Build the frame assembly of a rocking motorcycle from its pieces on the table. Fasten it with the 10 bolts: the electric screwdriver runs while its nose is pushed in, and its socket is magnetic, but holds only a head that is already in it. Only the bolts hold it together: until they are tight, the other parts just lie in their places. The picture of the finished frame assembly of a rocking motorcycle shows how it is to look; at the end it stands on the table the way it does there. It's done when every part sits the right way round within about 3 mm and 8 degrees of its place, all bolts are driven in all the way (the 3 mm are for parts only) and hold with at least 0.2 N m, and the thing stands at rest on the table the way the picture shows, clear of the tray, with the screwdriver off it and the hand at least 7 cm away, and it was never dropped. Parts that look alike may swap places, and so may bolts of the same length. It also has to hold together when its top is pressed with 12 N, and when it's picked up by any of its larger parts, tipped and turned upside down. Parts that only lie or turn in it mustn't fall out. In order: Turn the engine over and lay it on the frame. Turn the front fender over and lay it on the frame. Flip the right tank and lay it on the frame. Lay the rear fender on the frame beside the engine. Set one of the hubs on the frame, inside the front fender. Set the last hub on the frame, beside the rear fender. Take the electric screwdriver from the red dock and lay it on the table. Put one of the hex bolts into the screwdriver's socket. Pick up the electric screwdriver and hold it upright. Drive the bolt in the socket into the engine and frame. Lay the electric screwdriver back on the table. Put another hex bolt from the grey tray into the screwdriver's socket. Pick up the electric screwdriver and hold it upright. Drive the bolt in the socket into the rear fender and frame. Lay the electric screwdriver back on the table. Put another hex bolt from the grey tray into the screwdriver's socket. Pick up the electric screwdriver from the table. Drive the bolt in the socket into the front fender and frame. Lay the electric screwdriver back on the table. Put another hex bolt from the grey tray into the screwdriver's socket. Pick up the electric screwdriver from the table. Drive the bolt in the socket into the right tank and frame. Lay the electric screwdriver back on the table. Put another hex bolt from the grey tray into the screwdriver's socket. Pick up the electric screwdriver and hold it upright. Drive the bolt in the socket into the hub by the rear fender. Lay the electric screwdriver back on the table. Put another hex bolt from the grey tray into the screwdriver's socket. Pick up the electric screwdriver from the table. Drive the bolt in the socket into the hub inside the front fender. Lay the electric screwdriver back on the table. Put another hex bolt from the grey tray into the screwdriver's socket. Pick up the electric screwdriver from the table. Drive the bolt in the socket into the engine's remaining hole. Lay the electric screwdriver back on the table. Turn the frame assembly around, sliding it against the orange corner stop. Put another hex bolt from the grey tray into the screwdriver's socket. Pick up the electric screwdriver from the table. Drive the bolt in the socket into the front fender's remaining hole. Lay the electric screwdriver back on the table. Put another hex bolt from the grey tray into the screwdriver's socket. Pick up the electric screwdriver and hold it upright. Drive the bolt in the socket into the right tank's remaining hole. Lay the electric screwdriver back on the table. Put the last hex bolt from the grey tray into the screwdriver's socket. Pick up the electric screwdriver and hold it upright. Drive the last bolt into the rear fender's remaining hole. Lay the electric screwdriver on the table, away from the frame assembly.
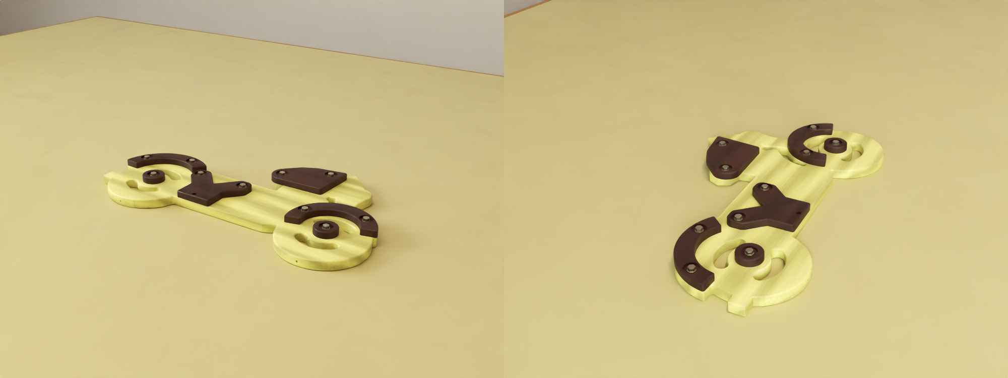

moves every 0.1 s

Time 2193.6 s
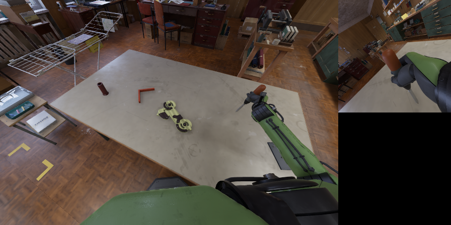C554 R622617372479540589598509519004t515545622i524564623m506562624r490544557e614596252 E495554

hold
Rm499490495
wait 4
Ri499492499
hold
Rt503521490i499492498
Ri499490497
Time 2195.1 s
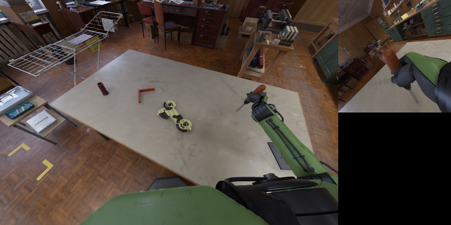C554 R622617372479540589598509519004t515545622i523564624m505562624r490544557e614596252 E495554

hold
hold
hold
Rt502520490
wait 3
Rt502520491
hold
hold
Rm500489494
hold
hold
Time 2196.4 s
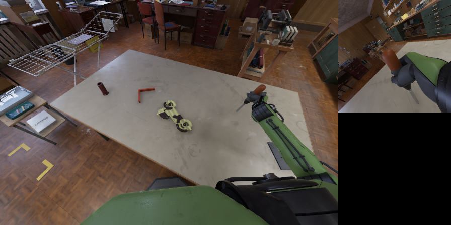C554 R622617372479540589598509519004t515544622i523564624m506562623r490544557e614596252 E495554

hold
hold
hold
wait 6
Rt501520491
hold
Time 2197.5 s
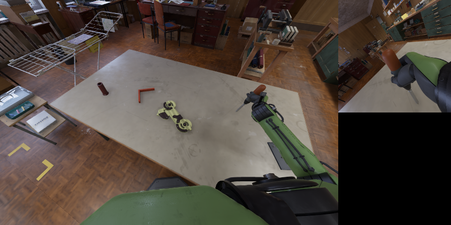C554 R622617372479540589598509519004t515544622i523564624m506562623r490544557e614596252 E495554

hold
hold
hold
hold
hold
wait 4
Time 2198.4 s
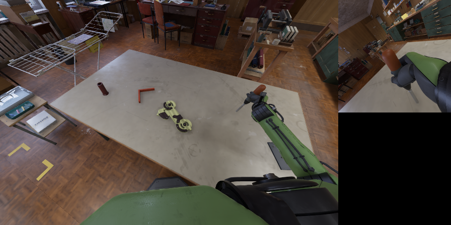C554 R622617372479540589598509519004t515544622i523564624m506562623r490544557e614596252 E495554

hold
hold
hold
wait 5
Rt501519491m500488493
hold
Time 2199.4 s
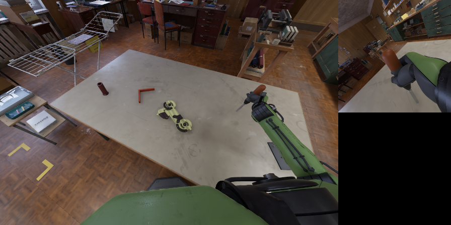C554 R622617372479540589598509519004t515544622i523564624m506562623r490544557e614596252 E495554

hold
hold
R496495500500499499500m498489494
R490487500500498497500
R480482500500495495500
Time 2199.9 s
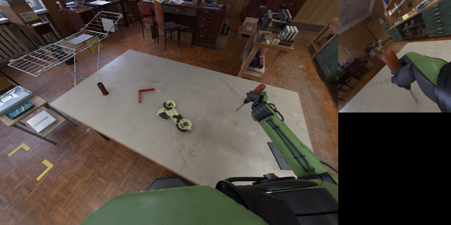C554 R620615372478540589598508520004t515544622i523564623m506562623r490544557e615595253 E495554

R468482501500491494500t502519492
R458487501500489494500
R453493501501489496500
R450497502501489498500
R449499503502489498500t502520491
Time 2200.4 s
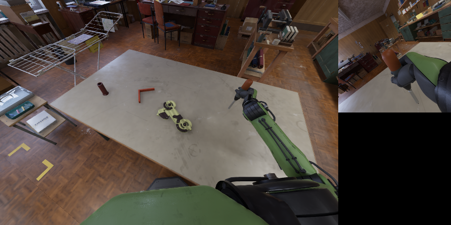C554 R602610373468541585594500535004t515544622i523564623m506562623r490544556e610602253 E495554

R449500503502490499500
R450500503502490499500
R449499503503490499500
R449497503503491499500
R450495503504491499500
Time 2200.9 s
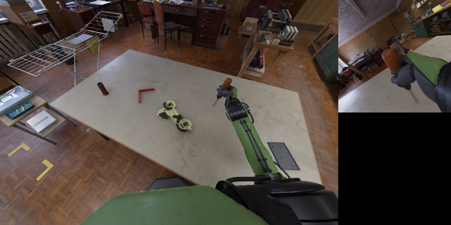C554 R573610375453538580585495552004t515544622i523564623m506562623r490544556e592617257 E495554

R450492502504491498500
R454490501504492498500
R462488500504494498500
R473491500503495498500
R486495499
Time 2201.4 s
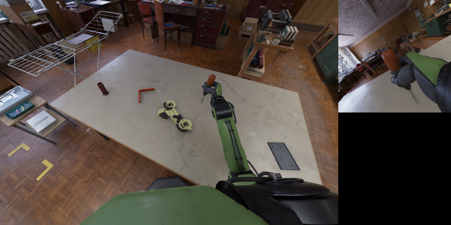C554 R552605376445534576578488561004t515544622i523564623m506562623r490544556e574626261 E495554

hold
hold
hold
hold
hold
Rt501519492
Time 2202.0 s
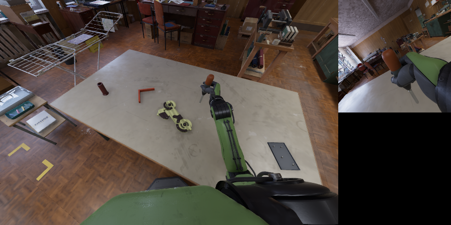C554 R551605376445534576578488562004t515544622i523564623m506562623r490544556e573626261 E495554

R497499500 B500500508
R487499503500498499500 B500500525
R471499508501496499500m500488493 B500500543
R461500510500495499500 B500500553
R468499507 B500500550
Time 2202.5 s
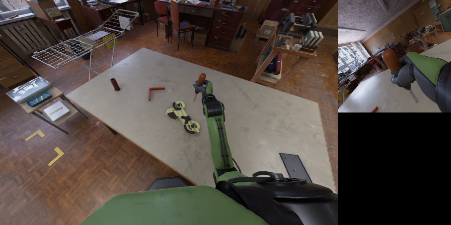C554 R539605379441534573574487566004t515544623i523564623m507561623r490544556e562628262 E495554

R488499501 B500500537
R514499495500501500500 B500500517
R533499490500504500500
R536498490500504500500
R525499492500503500500
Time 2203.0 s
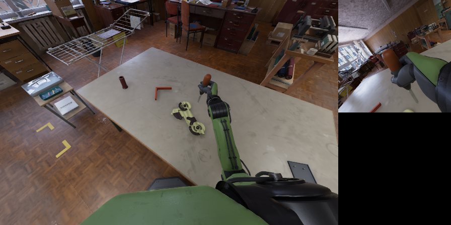C554 R548605376444534575577488563004t515544622i523563623m507561623r490544556e568627262 E495554

R512498496
hold
hold
hold
hold
hold
